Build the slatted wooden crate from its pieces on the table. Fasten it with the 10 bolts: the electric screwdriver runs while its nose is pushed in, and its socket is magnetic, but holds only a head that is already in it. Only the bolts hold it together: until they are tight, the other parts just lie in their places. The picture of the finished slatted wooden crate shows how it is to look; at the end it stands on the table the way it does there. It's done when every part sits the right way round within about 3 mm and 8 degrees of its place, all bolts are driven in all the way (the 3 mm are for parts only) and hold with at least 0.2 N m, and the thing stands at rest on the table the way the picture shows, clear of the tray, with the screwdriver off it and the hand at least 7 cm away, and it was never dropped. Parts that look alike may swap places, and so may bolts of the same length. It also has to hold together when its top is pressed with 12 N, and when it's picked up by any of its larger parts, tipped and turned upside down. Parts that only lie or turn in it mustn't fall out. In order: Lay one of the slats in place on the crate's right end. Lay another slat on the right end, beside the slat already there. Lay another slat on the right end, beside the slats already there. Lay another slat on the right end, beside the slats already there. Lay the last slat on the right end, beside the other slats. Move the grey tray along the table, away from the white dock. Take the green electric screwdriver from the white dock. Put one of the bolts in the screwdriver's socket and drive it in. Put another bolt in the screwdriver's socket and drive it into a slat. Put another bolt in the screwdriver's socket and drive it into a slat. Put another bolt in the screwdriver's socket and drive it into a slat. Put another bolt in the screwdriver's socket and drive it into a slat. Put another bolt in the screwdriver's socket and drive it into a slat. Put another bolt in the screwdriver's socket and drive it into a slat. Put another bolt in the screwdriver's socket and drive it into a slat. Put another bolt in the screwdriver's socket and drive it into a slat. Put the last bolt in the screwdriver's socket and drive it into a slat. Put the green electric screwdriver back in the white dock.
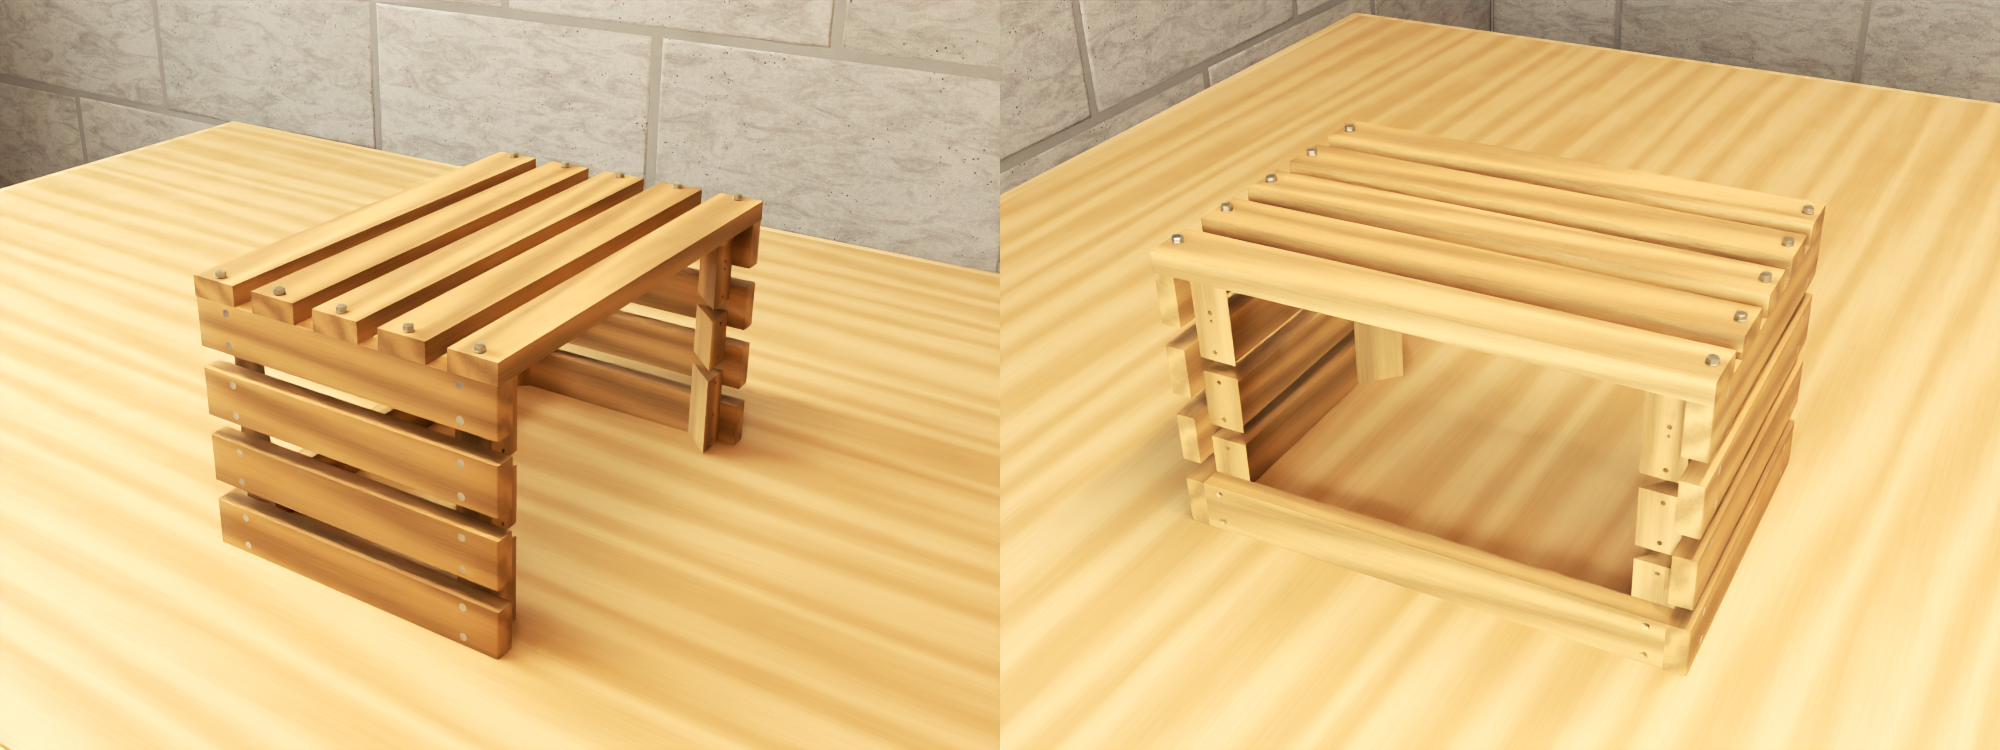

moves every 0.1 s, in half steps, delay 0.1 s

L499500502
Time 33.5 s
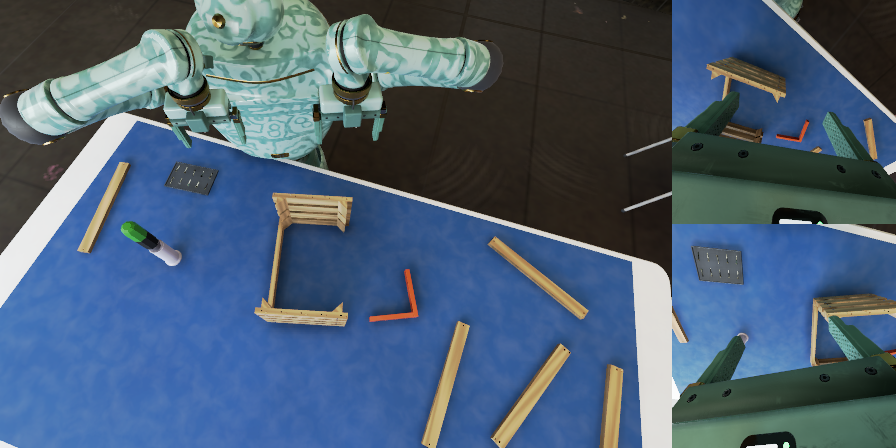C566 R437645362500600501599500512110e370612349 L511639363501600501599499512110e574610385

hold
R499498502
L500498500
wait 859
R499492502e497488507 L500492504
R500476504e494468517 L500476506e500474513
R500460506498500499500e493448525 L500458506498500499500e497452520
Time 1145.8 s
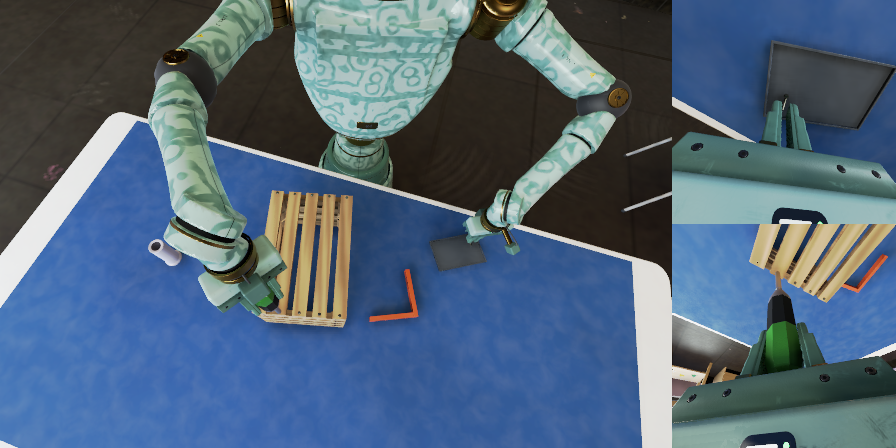C566 R476637272517596477578500562034e443595354 L609721334499600499402499482008e650627382

R499454502
R502454501
R499472502
R497486501
hold
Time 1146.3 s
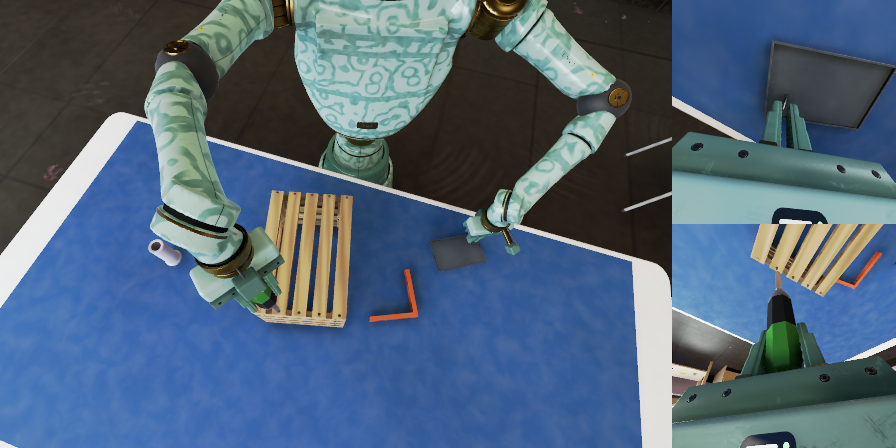C566 R476629272518596477578501562034e445591354 L609721334499600499402499482008e650627382

hold
hold
hold
hold
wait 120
L500502500
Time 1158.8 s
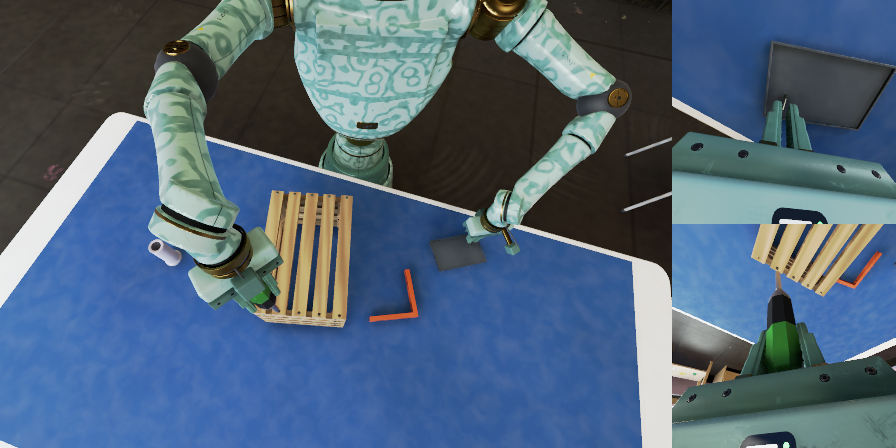C566 R476629272518596477578501562034e445591354 L609721334499600499402499482008e650627382

L500508500
L501512503
L501512503501500498500
L499510502
L499508502
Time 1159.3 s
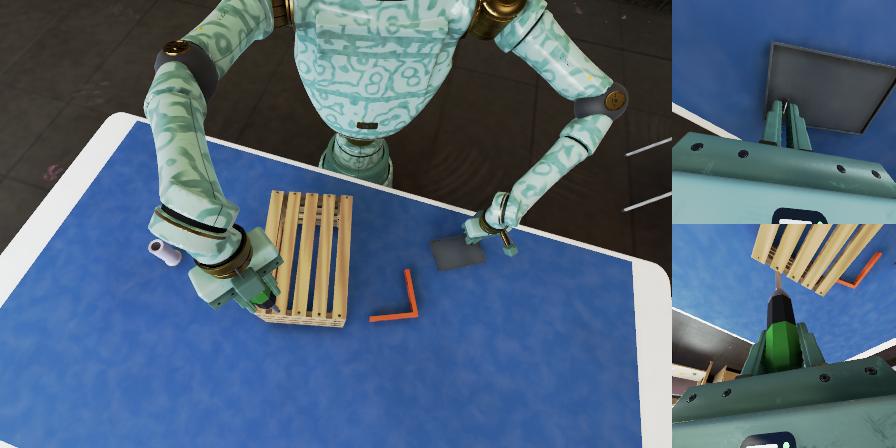C566 R476629272518596477578501562034e445591354 L609724334500600500402500482008e649629381

L499506502
L500504500
hold
hold
L502502501500500500492
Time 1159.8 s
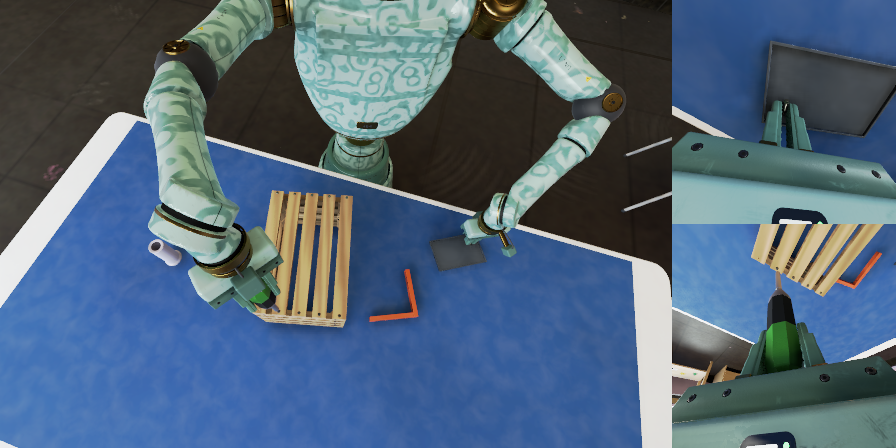C566 R476629272518596477578501562034e445591354 L609724334500600499402500482008e648629381

hold
hold
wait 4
L501500503
L501496503
L499484502
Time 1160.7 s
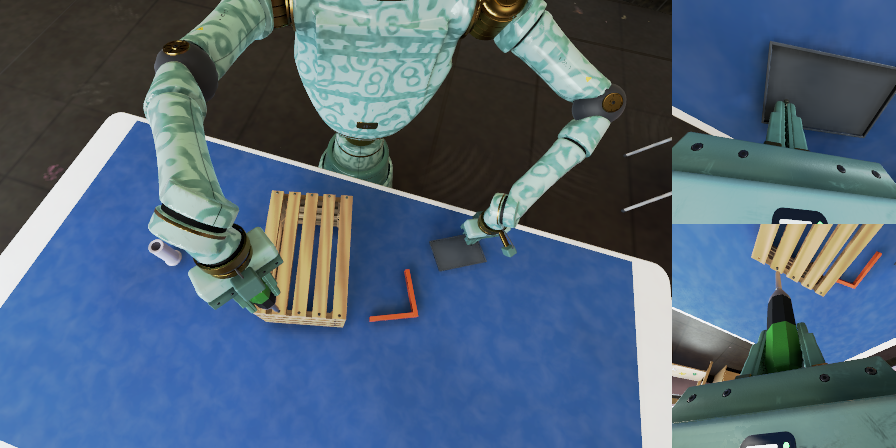C566 R476630272518596477578501562034e445591354 L609724334500600499402500482001e648629381

L498472499499502502500
L496468499496508500500
L493468497494514500500
L489468494490522498500
L486470491485528499500
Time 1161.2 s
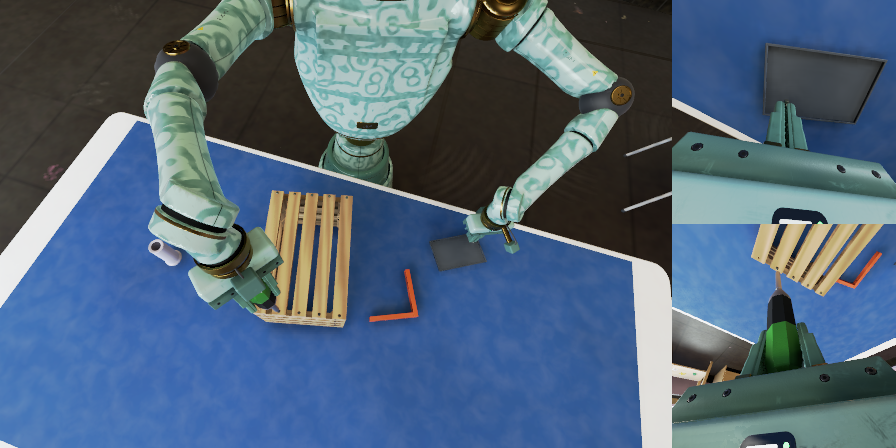C566 R476629272518596477578501562034e445591354 L607716333500600495400499492001e651625383

L484472492485532501500
L484472492484532503500
L485472490484532503500
L484472492484534503500
L482474491483534504500
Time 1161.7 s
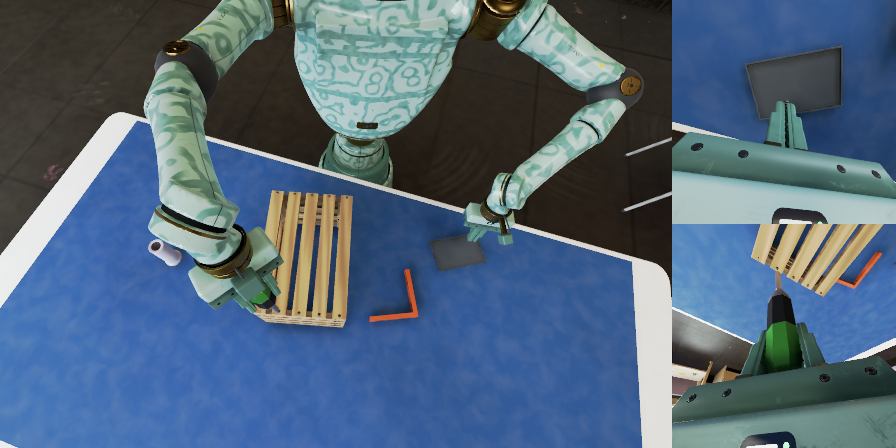C566 R476629272518596477578501562034e445591354 L602709331495598481403499523001e654622386

L482474491485532505500
L482472491485532507500
L482470491485532507500
L481470493486532508500
L479472492486534510500
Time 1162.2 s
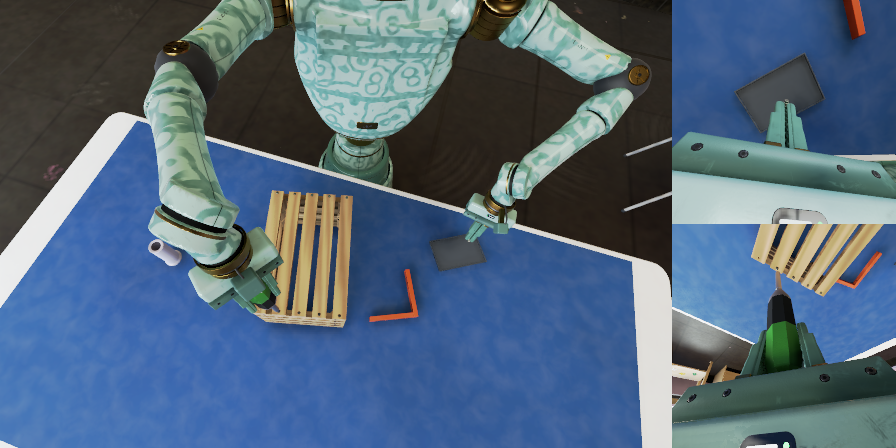C566 R476629272518596477578501562034e445591354 L597701328482594471414499551001e656620390

L479472492488534510500
L481470493488532510500
L481470495487532512500
L478472496489532513500
L478472496491534514500
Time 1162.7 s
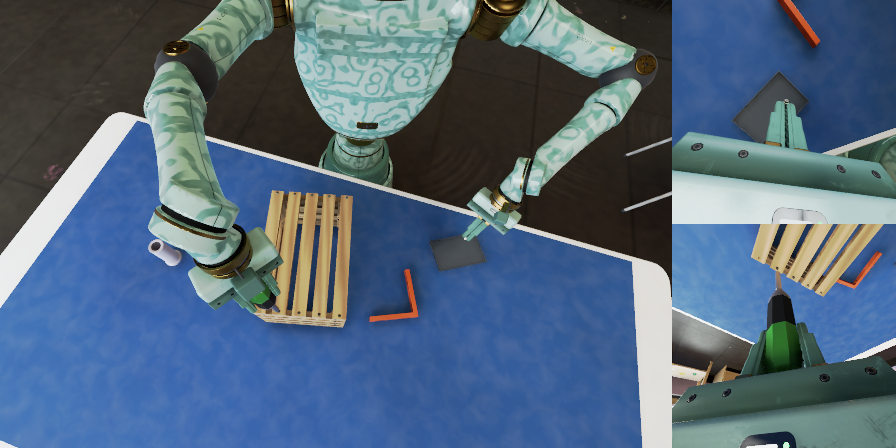C566 R476629272518596477578501562034e445591354 L591693327463588469434499575001e658617393

L478472496491534514500
L481470495491532514500
L482470497493532514500
L482472497494534515500
L480472497494534517500e496496488
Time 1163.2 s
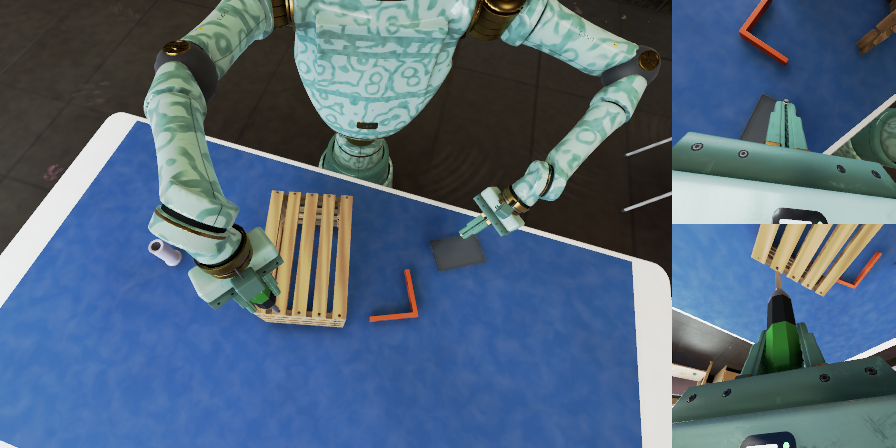C566 R476629272518596477578501562034e445591354 L585686326443579478460498592001e659616393

L479472499494532515500
L479472499494530515500
L485478501498524512500
L490484503499518508500
hold
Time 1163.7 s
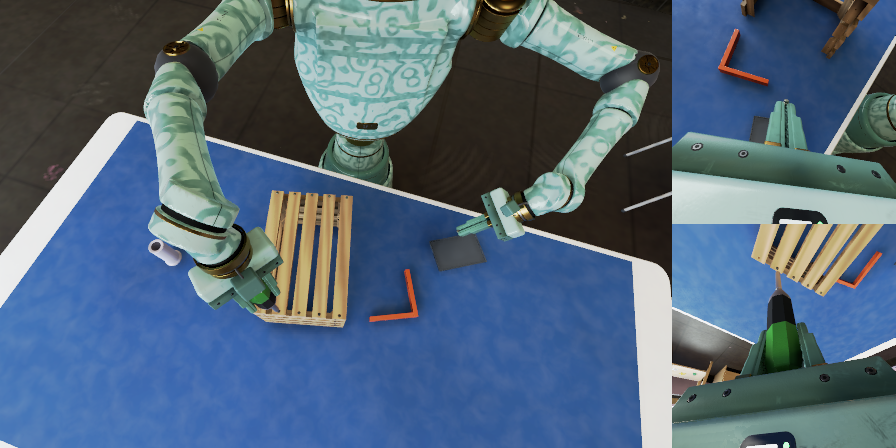C566 R476629272518596477578501562034e445591354 L581679326431571491484497599001e657617389

hold
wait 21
R501496503
R508496507
R519496513501502496500
R534498523503504491500
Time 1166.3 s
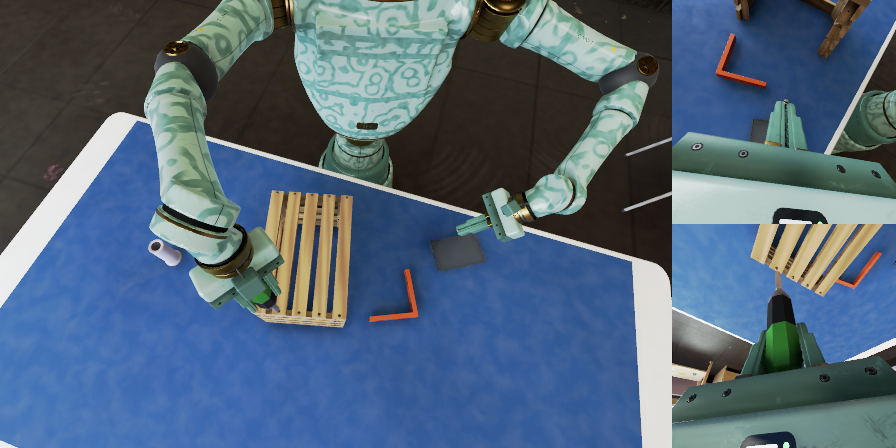C566 R477630273518596477578500562034e444591354 L581679326430571491485497599001e657617389

R551500534505504487500
R563500543506506483500e480498508
R568500547507506481500
R570500547507506481500
R570502547507506481500
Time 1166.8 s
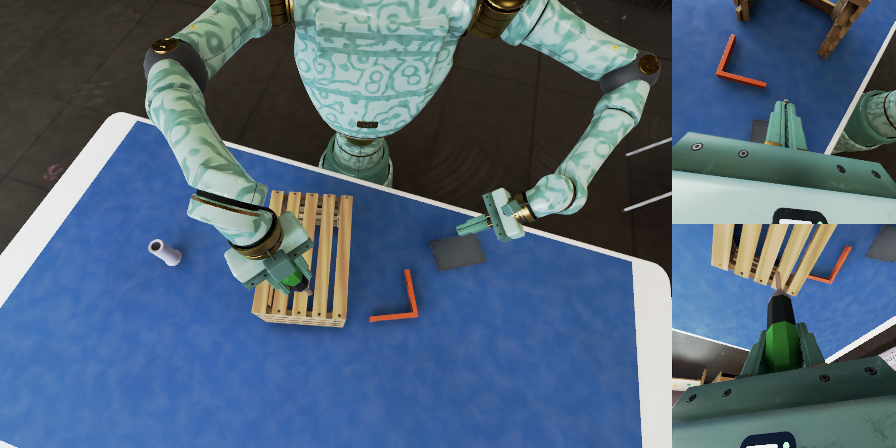C566 R493631282530593480581486558034e439592356 L581679326430571491485497599001e656616389

R571500545507506481500 L500498500
R570500547507506481500e490504503
R570500547506506479500
R571500545506506479500
R571498545505506481500
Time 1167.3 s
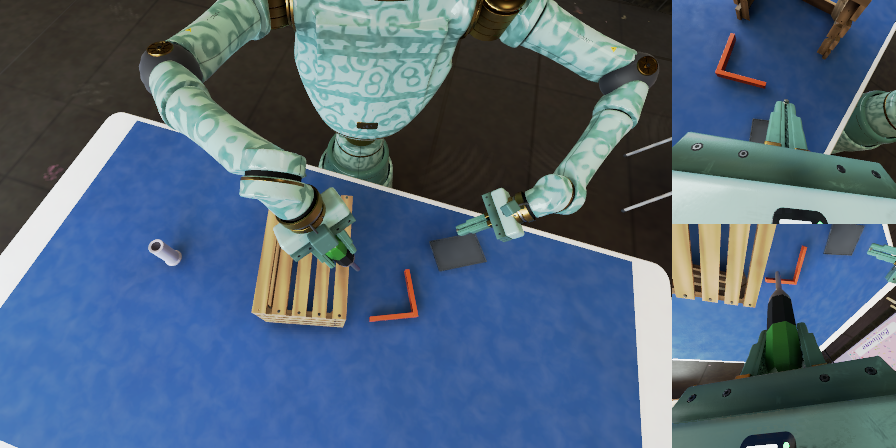C566 R511632294545588483580469551034e437595357 L581679326430571491485497599001e657617389

R572500548505506481500
R570500547503506480500
R569500545503506480500e506508496
R569502545505504481500
R571500545505504481500
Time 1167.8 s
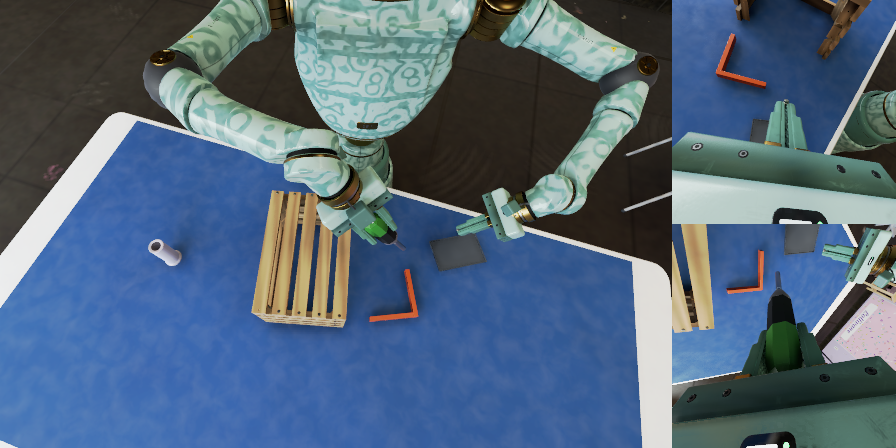C566 R530634306558579483576454545034e438598356 L581679326430571491485497599001e657617389

R569500545503506480500
R565502543503506482500
R556508534503504486500
R547514524502502490500
R533516514500502494500
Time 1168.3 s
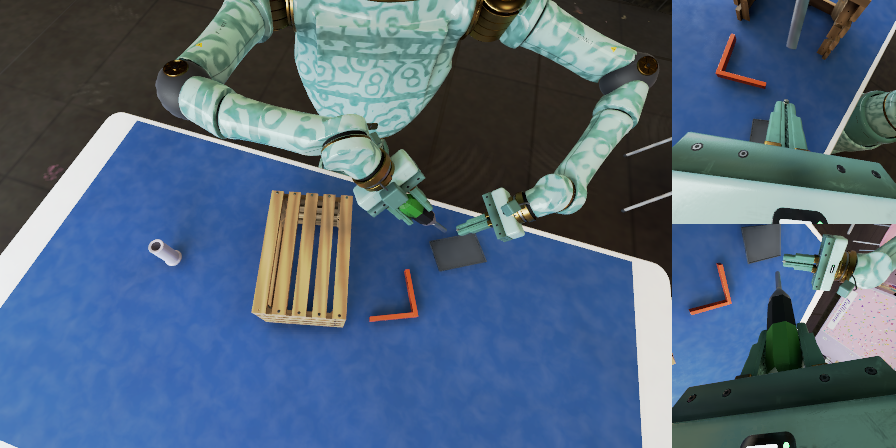C566 R547636315568571482571442540034e443601354 L581679326430571491485497599001e657617389

R519512507
R509506503501500498500
hold
hold
hold
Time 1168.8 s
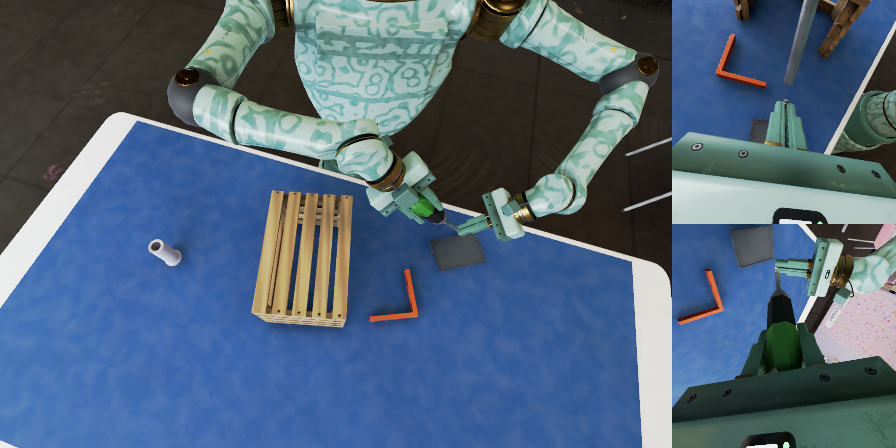C566 R551639317570569482570440540034e445602353 L581679326430571491485497599001e657617389

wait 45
R499498502
R503504503e502496501
R506508507
R508510507
R508512507
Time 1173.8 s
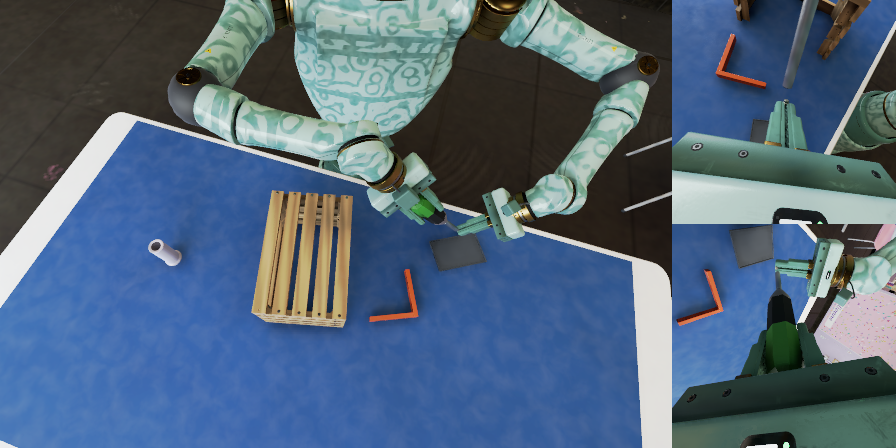C566 R552640317570569482570440540034e446602353 L581679326430571491485497599001e657617389

R506508507
R507506505 L502496501
R506506500
R506504500
R503500503
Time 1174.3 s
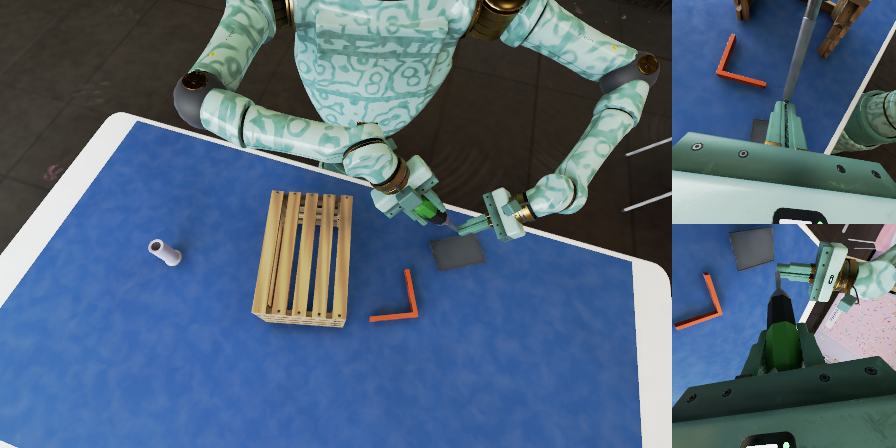C566 R554643317570569482570440540034e448604352 L581679326430571491485497599001e657616389

R500498506 L497498501
R498498510
R497500507
R497500501 L499498502497500501500
R499500497
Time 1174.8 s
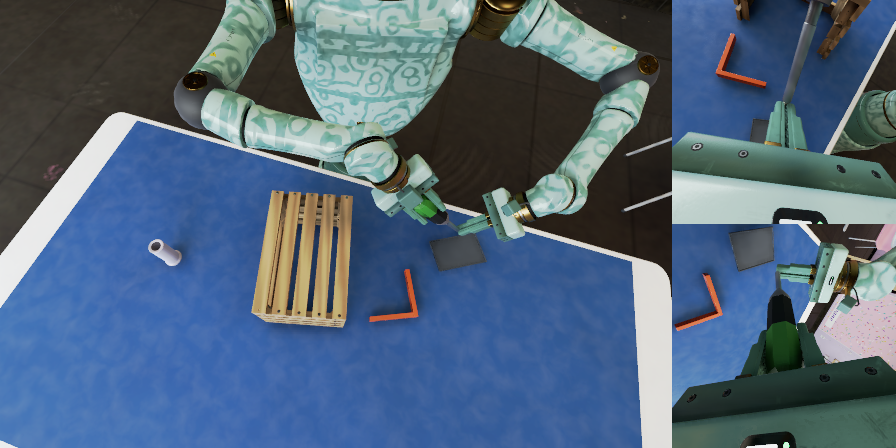C566 R554644318570569481570440540034e447604352 L581679326430571491485498599001e657617389

R500500496
hold
R500498500
R502496505
R504494508
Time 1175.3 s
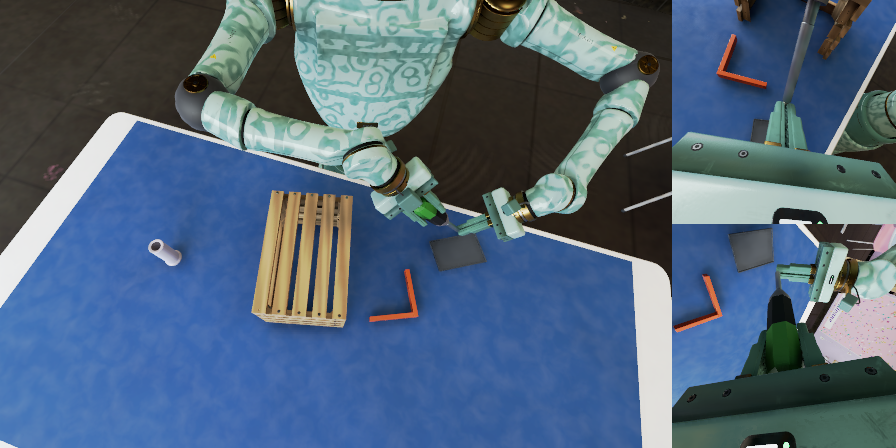C566 R554644318570569482569440539034e447604352 L581679326430571491485498599001e657617389

hold
R499498502
R496502499
R494504498
R496504499
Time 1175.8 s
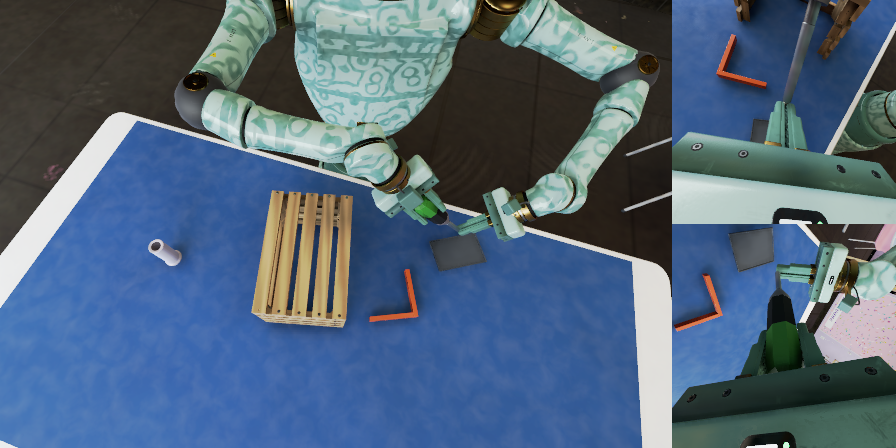C566 R554644318570569482569440540034e447604352 L581679326430571491485498599001e657617389

R500500500
R503496503
R503496503
hold
hold
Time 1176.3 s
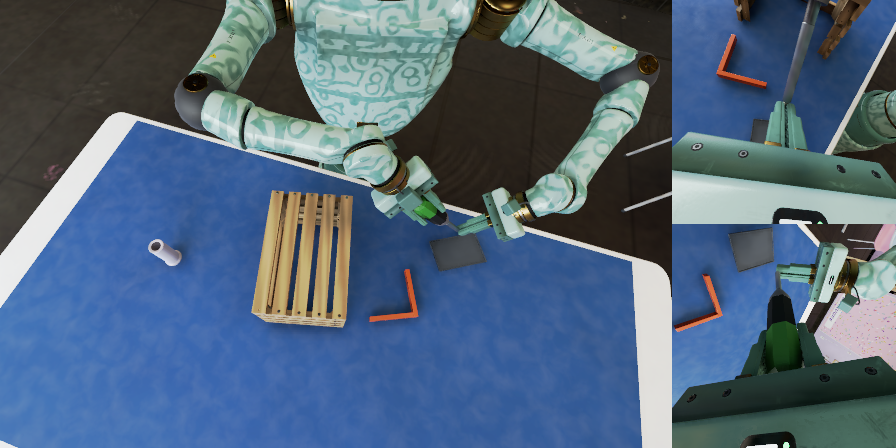C566 R554644318570569482570440540034e447604352 L581679326430571491485498599001e657617389

hold
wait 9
R500500500506510500500
R500500500516520502500
R499498502520524503500
R499498504520524503500
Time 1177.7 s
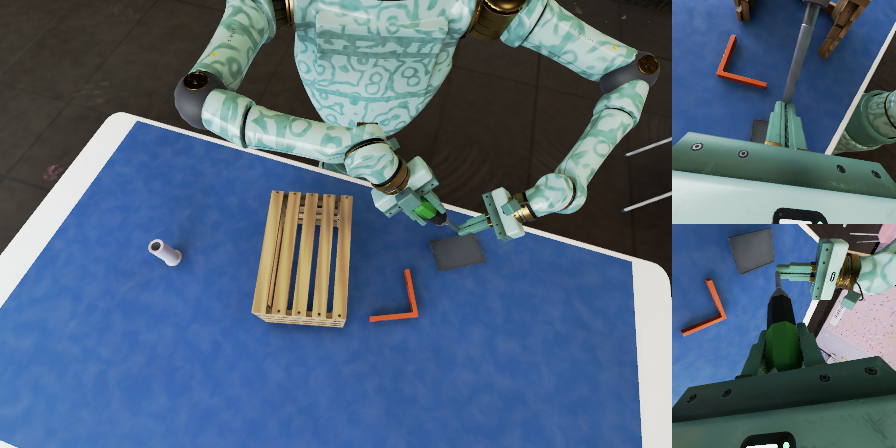C566 R554644318568571481572438531034e448603352 L581679326430571491485498599001e657617389

R497498503520526503500
R496500500520526503500
R496500499520524503500 L500498500
R497500497520524503500
R498498499520524503500
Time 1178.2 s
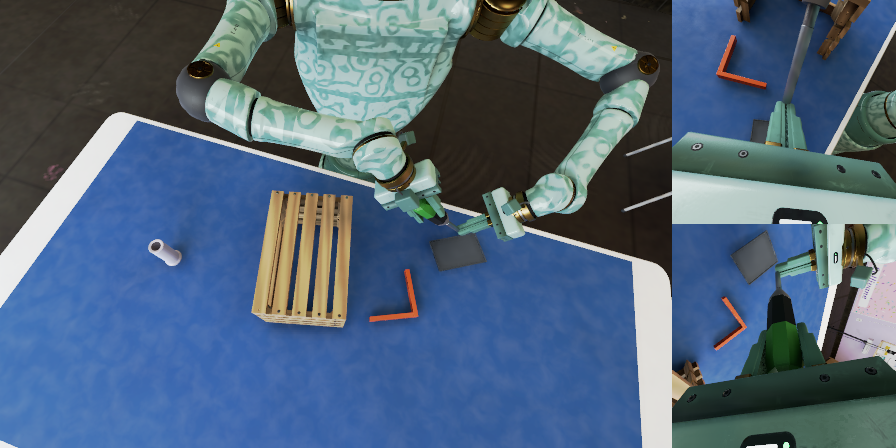C566 R553645318561577480578438498034e452596352 L581679326430571491485498599001e657617389

R497498503520526503500
R498496506519526505500
R498496506520526503500
R497498503520524503500
R495500502521524501500
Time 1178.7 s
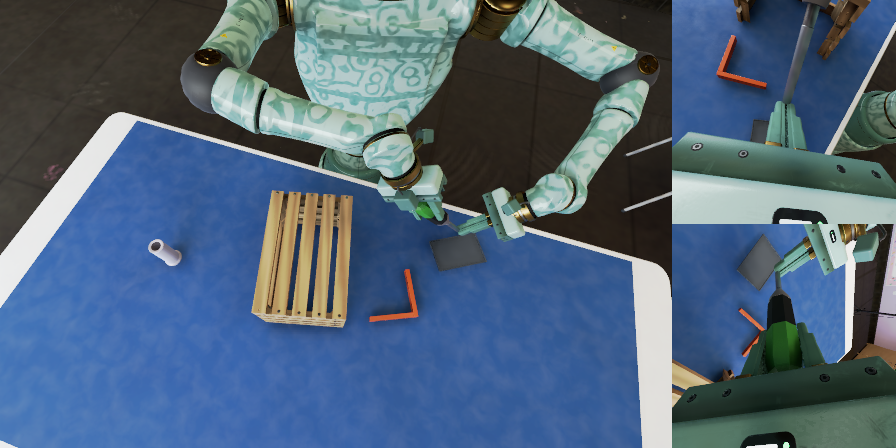C566 R552645319553582481576443468034e456591352 L581679326430571491485498599001e657617389

R495500502521524501500
R497498503520522503500
R499496504512516502500
R499496504504506501500
R499496502
